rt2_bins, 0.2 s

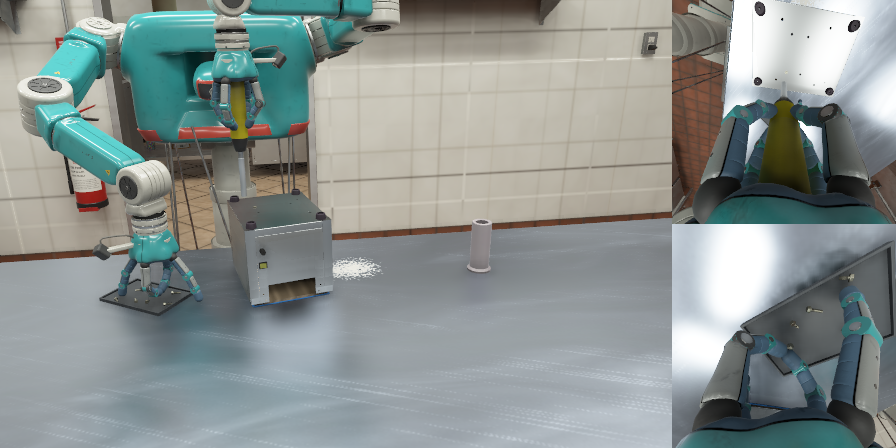R 513 -120 780, 0 0 -100, -95 31 0, 0, tips 0 -5 111, 76 0 122, 0 6 111, -75 0 122. L 439 47 1079, -1 0 -100, 43 90 0, 25, tips 0 19 122, 19 0 123, 0 -20 122, -19 0 123. Base. Camera 1456 86 1229, -93 13 -33, 14 99 -2

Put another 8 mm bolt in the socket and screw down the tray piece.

0 129 127 120 128 128 128 255 128 128 128 128 128 128 128 129 128 128 128 128 128 128 128 128 128 128 234 128 128 128 128 128 128 128 128 129 128 128 129 128 128 128
